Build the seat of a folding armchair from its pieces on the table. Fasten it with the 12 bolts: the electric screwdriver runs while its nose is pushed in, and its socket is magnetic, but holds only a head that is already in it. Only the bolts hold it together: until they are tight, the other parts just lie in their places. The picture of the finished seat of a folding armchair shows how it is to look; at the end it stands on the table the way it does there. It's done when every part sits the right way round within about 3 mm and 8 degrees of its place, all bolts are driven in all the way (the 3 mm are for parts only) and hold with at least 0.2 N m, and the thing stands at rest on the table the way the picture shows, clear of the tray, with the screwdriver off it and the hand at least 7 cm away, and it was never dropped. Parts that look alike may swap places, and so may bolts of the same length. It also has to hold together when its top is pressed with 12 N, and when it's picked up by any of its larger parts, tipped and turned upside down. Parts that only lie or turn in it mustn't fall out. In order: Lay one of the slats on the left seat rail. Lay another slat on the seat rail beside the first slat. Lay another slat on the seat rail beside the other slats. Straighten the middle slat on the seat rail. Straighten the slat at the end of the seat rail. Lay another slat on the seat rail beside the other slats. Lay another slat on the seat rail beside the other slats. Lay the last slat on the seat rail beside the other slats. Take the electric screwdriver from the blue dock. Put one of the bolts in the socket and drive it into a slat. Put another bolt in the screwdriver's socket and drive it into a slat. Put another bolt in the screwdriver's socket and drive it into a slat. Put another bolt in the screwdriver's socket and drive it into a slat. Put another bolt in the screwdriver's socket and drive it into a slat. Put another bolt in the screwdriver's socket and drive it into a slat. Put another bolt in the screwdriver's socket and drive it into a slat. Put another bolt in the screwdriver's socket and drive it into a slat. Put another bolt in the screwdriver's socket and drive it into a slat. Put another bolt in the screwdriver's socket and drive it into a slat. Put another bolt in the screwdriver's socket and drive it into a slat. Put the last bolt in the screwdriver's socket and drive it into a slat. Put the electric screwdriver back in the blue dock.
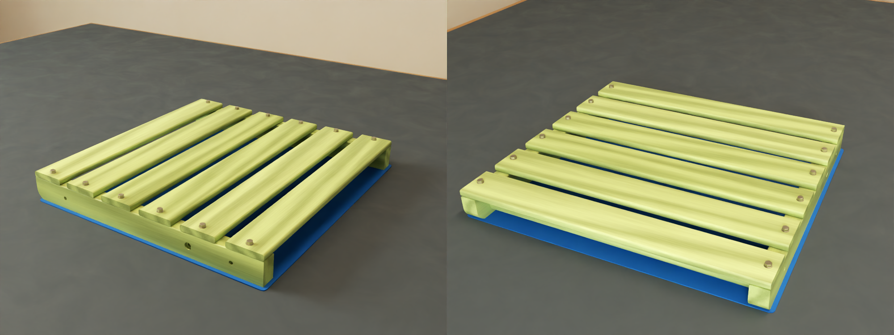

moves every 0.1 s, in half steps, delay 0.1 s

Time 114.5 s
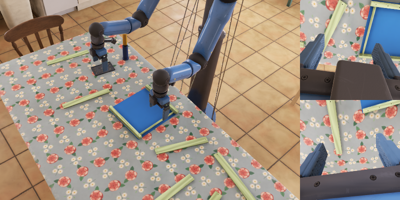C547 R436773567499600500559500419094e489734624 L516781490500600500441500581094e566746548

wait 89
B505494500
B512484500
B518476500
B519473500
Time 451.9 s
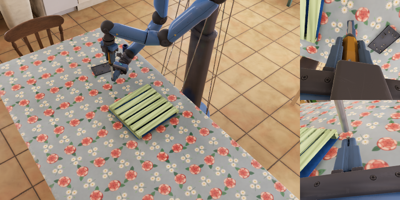C547 R447829596460518410409500540002e519760670 L447789596500600500422500562029e525739588

L502498501
hold
hold
hold
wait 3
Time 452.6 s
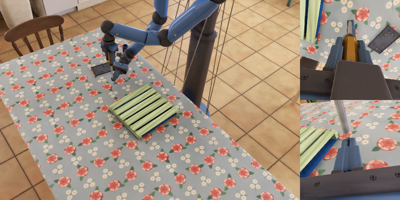C547 R447829597460518410409500540002e519760670 L447789596500600500422500562029e525740588

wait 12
L500502503
L500506503
L500506503
L502504501
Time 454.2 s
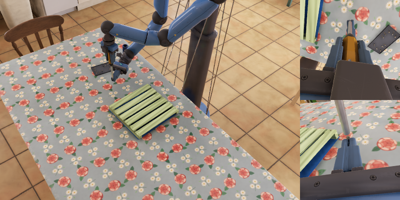C547 R447829597460518410409500540002e519760670 L447790596500600500422500562029e525740588

L501504498
hold
L501500498
L500500500500502500500
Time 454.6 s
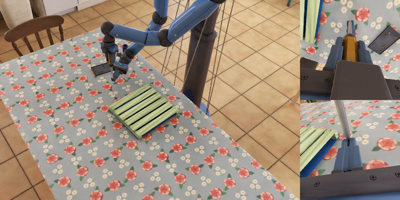C547 R447829597460518410409500540002e519760670 L447791596500600500422500562029e526740588

L502500501500514500500
L502500504500528500500
L500500503500534500500
R502498501499500502500 L497500500500536500500
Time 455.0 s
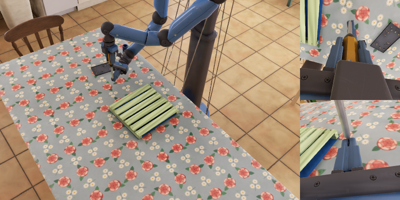C547 R447829597460518410409500540002e519760670 L447791596500600500431500573029e526740588

L498500499500536500500
L500500497499536502500
L501500498499536502500
L503500500499536502500
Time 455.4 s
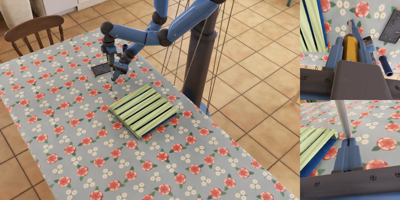C547 R447829597460518410409500541002e519760670 L447791596501600501454500589029e525739588

L502500501499536502500
L500500503499536502500
L499500502500536500500
L498500499500536500500
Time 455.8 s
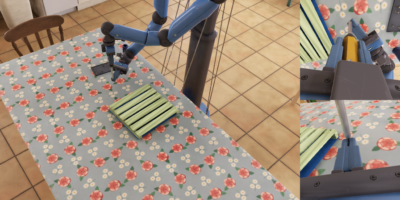C547 R447829597460518410409500541001e519760670 L447791596500600500481500598029e525739588

L500500500500536500500
L500500500499536502500
L502498501499536502500
L502496501500536500500
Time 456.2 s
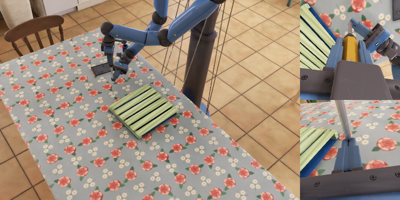C547 R447829597460518410409500541001e519760670 L447792596500600500509500600029e526740588

L500498500500536500500
L500498500500534500500
L500498500499534502500
L500498500499536502500
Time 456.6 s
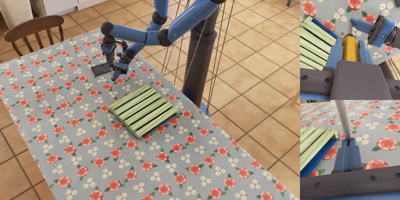C547 R447829597460517410409500541002e519760670 L447791596500600500535499594029e526740588

L500498500500536500500
L500498500500534500500
L500498500499522502500
L500498500499508502500
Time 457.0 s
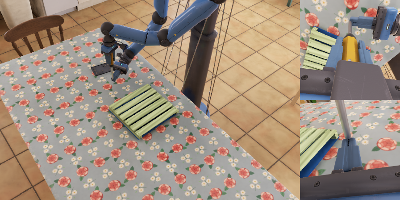C547 R447829597460517410409500541001e519760670 L447792596500600500557499582029e525739588

hold
hold
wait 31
R500500500500500500514
R500500500500500500508
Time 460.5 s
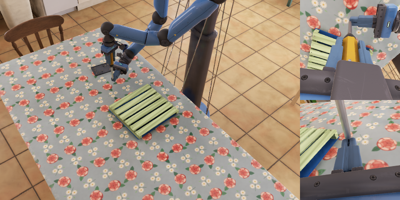C547 R447829597460517410409500541002e519760670 L447792596500600500559500580029e525739588

hold
hold
hold
hold
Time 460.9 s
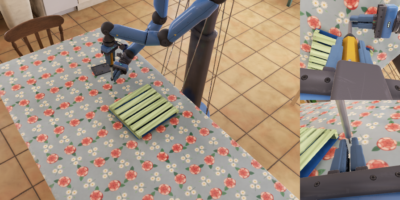C547 R447829597460518410409500541010e519760670 L446792596500600500559500580029e526740588

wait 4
R503500502
R508504516502498501500
R508510529504496505500 L504498501
R494510525511486516500 L522500501
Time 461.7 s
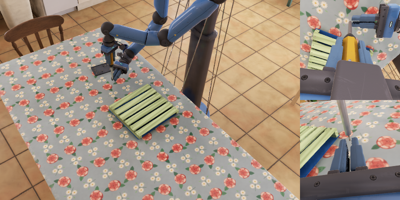C547 R448830600461518410408498539010e520760670 L447792596500600500559500580029e526740588

R477506518520472527500 L544506501
R462504514525464536500 L569512501
R458504513527462540500 L589514501
R458504513529460542500 L598516503
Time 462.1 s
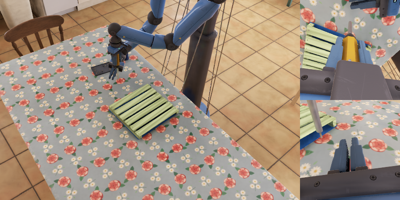C547 R441832604478526406406469513010e508759668 L461794597499600500559500580029e539749588

R461506516532460541500 L598518506
R461506518532460541500 L598518506
R460506520529460542500 L599516504
R460506523529460542500 L598514503
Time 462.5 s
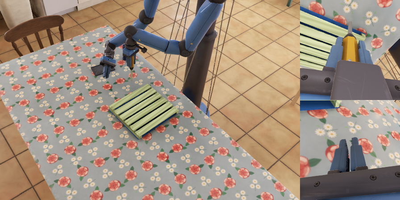C547 R432833608496544410422442476010e495756667 L483798598499600500559501580029e560757586

R461506526530460540500 L594514505
R464508528530460540500 L584514505
R467508528529460542500 L571514505
R470508530529460542500 L545514504
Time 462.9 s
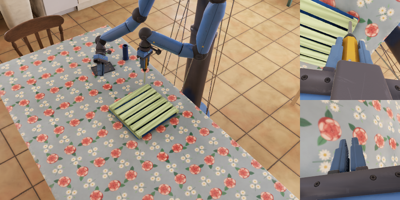C547 R424835614505563422455432442010e486754666 L501801599499600500559500580029e578759584

R472508534529462542500 L519514502
R472506537529462542500 L504508501
R475506536530460540500
R475506536530460540500 L500498500
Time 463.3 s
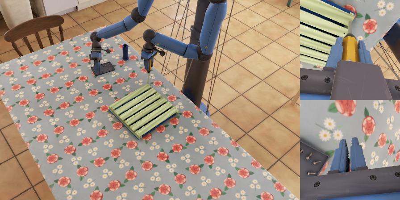C547 R418836621504578438492438422010e486753666 L503804599500600500559500580029e580760583

R477504538529462542500
R480502537529462542500 L501500498
R482504537529460542500
R480504537529460542500
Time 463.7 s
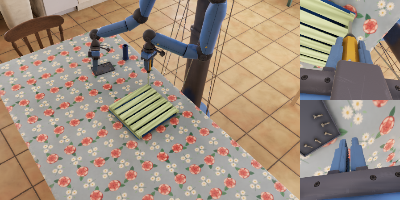C547 R413837630492591459539465415010e491755665 L503804599500600500559500580029e580760583

R482504537528462539500 L502498501
R485508534525466536500
R488514529522470531500
R492520517514482521500
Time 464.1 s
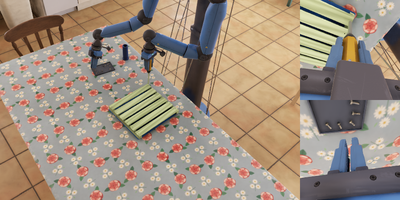C547 R409839637477593471564492424010e496757666 L504804599500600500559500580029e580760583

R497524508506492509500
R499518504
hold
hold
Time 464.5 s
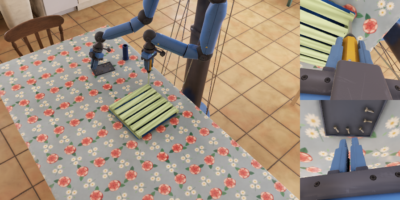C547 R408843638473593474570500428010e496757666 L504804599500600500559500580029e580760583

hold
hold
hold
hold
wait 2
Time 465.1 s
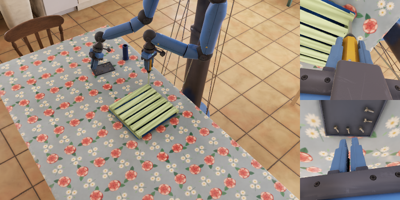C547 R409843638473593474569500428010e496757666 L504804599500600500559500580029e580760583

hold
hold
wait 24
R500504500 L500500500
R501514498 L501502498
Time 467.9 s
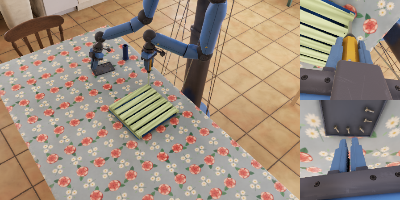C547 R409843638473593474569500428010e496757666 L504804599500600500559500580029e580760583

R501520498 L501502498
R503518500 L500502500
R502512501 L500502500
R500508500 L500504500
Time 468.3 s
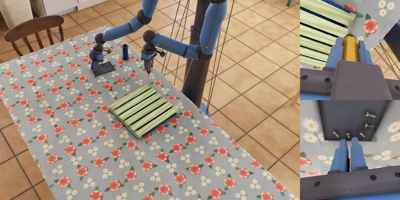C547 R409847638473593474570500428010e494756666 L504805599500600500559500580029e581760583

R499506502 L500504500
R500506500 L498504499
R500506500 L501502498
R500504500 L503500500
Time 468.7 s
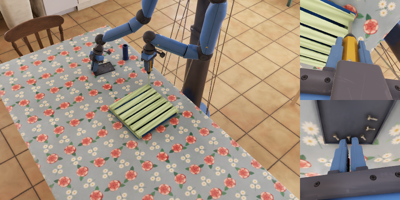C547 R409848638473593474569500428010e493756665 L504806598500600500559500580029e581760583

R500502500500500500490 L503498502
L500498503
L499498502
L497498498
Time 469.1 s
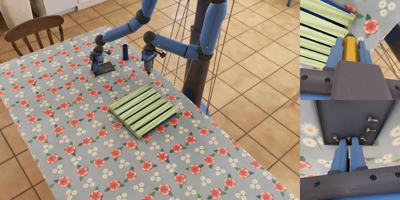C547 R409849638473593474569500428010e493756665 L504806599500600500559500580029e581760583

L500498497
L504498498
R502496501 L504498501
R505486504 L500500503
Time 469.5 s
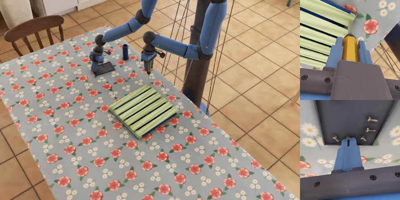C547 R409849638473593474570500428002e493756665 L504806598500600500559500580029e581760583

R508484509 L498500503
R514490515 L497498500
R515502514
R511514508 L501498498
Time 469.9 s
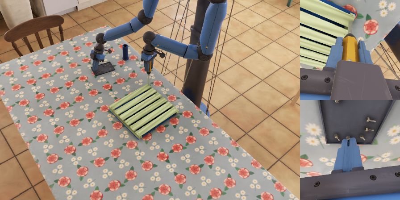C547 R411846641473593474569500428002e498757667 L504807598500600500559500580029e581760583

R505514506500500500514
R500506503500500500508 L500498500
hold
R500500500
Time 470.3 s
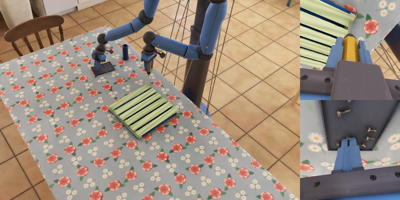C547 R412849642473593474570500428005e497757667 L504807598500600500559500580029e581760583

hold
hold
hold
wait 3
R501500498504500498500
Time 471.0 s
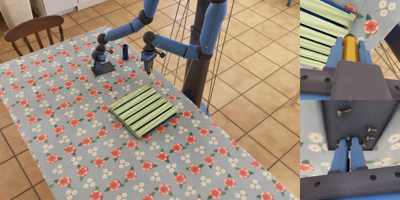C547 R412849642473593474570500428010e497757667 L504807598500600500559500580029e581760583

R501500498508500493500
R500502500514500485500
R500504500520500480500
R500504500522500477500
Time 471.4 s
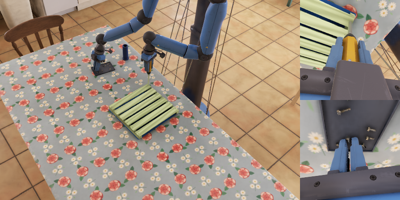C547 R412849642481596481570500428010e491755664 L504807598500600500559500580029e581760583

R502504501522500477500
R502502501519500482500
R502500501512500487500
R502500501506500492500
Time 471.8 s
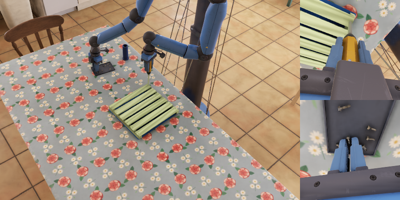C547 R412850642496600496570500428010e481751660 L504807598500600500559500580029e581760583

R500500500
R500502500
R500502500
hold
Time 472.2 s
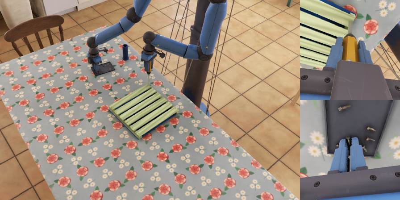C547 R412850642498600498569500428010e479750660 L504806598500600500559500580029e581760583

hold
R500502500500500500490
hold
hold
hold
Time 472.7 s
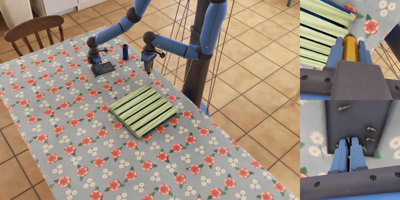C547 R412850642498600498569500428004e479750660 L504807598500600500559500580029e581760583

hold
hold
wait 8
R500498500
R500480500 L500502500
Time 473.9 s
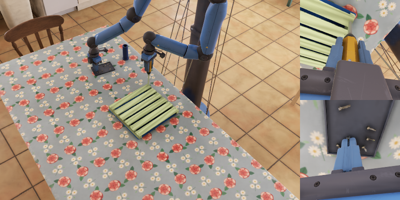C547 R412850642498600498569500428002e479750660 L504807598500600500559500580029e581760583

R502462497497504498500 L500506500
R513458490493514490500 L502508501
R522464481487526480500 L502510501
R530478473482538471500 L500510500
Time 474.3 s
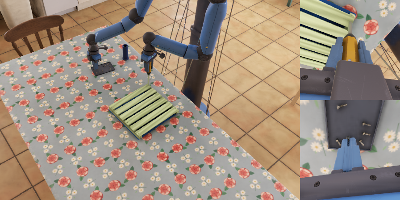C547 R414842640503600494564494423002e483752661 L504808599500600500559500580029e581760583

R532488467476546465500 L498510499
R535492464475548464500
R534490461475548464500
R535490464476548465500
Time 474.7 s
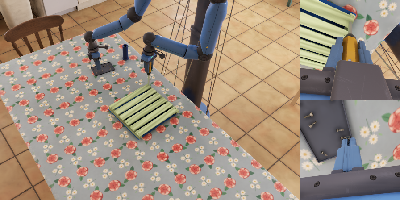C547 R422840633522594473529467410002e479750662 L503808598500600500559500580029e581760583

R533488462476548465500
R533488462475548466500
R530490463475548466500
R531490466475548464500
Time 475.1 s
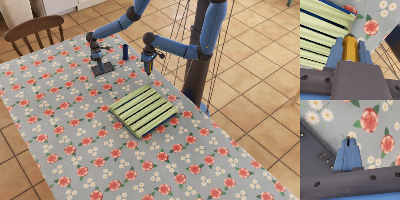C547 R429837624530579447485449415002e479751665 L504808598500600500559500580029e581760583

R528488466475548464500
R526488465475548466500
R526486465475548466500 L501508498
R528486466476548465500
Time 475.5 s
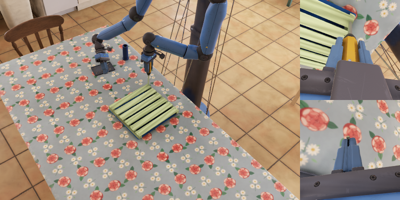C547 R435835617524559423443445440002e486754667 L503808599500600500559500580029e581760583

R525486466476548465500
R522486467475548466500
R521488468475548466500 L500508500
R520490470475548466500
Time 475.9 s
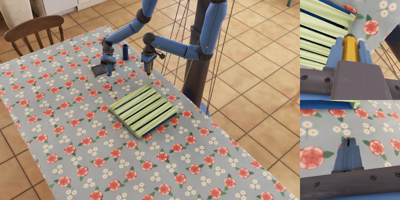C547 R440832610509542410416455471002e496757668 L504809598500600500559500580029e581760583

R520490473475550466500
R520488473475550466500
R520488473475548466500
R518492473477542470500 L500508500
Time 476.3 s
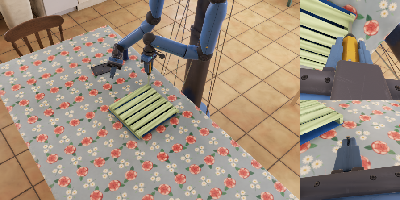C547 R445830603478524405403481518002e515759669 L504809599500600500559500580029e581760583

R512496477481534476500
R504500481489522484500
R498500483496510492500 L501508498
R496500489
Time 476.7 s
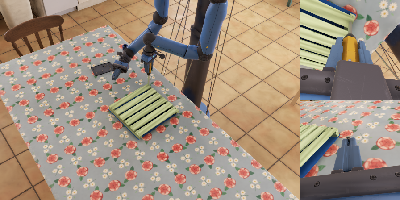C547 R448829598461518410408499540002e520760670 L504809599500600500559500580029e581760583

R496500495 L500508500
hold
R500500497
R500500497
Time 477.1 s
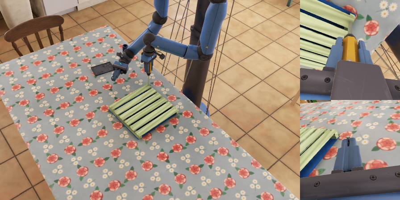C547 R447829597461518410408500540002e519760670 L504809599500600500559500580029e581760583

hold
R498500499
L501508498
hold
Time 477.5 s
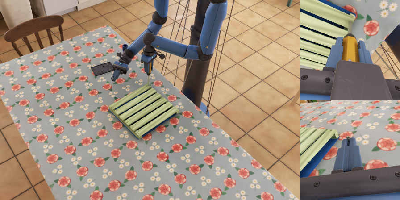C547 R447829597461518410408500540002e519760670 L504809599500600500559500580029e581760583

hold
hold
hold
L500508500
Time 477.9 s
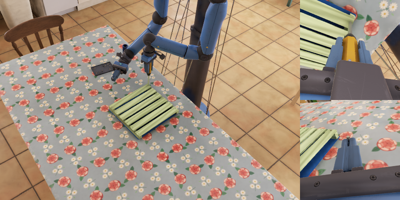C547 R447829597461518410408500540002e519760670 L504809598500600500559500580029e581760583

hold
hold
hold
hold
